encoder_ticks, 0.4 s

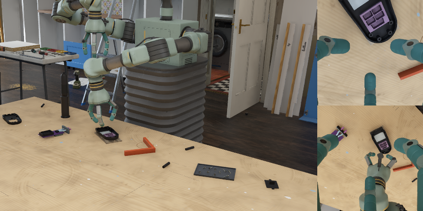R joints 108 33 -77 115 -113 130 121, 392 -129 366, -1 0 -100, -13 99 0, 83, tips 0 -56 151, 40 23 152, -40 23 152. L joints 92 6 -111 78 -109 94 -163, 500 19 93, -11 13 -99, -90 40 15, 60, tips 0 38 140, 33 -19 139, -33 -19 140. Torso joints 355. Base. Camera 1743 1206 689, -78 -56 -29, -59 81 3
3281,2427,1172,3355,766,3530,3430,83,0,-56,151,40,23,152,-40,23,152,3093,2117,784,2939,812,3122,194,60,0,38,140,33,-19,139,-33,-19,140,355,0,0,2048

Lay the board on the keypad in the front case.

3207,2463,1064,3284,701,3405,3143,101,0,-60,147,49,28,147,-49,28,147,3093,2118,784,2940,812,3122,194,60,0,38,140,33,-19,139,-33,-19,139,355,0,0,2048
